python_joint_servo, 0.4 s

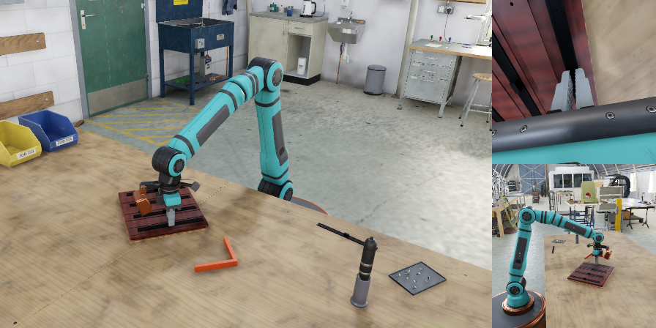R joints 4 10 104 -1 65 32, 731 -49 41, -1 -1 -100, 59 81 -2, 7. Base. Camera 1671 808 858, -77 -47 -43, -54 84 5
arm.servo_j([0.067, 0.182, 1.822, -0.012, 1.128, 0.566])
arm.gripper.move(0.007)
base.move(0.000, 0.000, 0.000)

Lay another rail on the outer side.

arm.servo_j([0.068, 0.184, 1.826, -0.013, 1.122, 0.565])
arm.gripper.move(0.000)
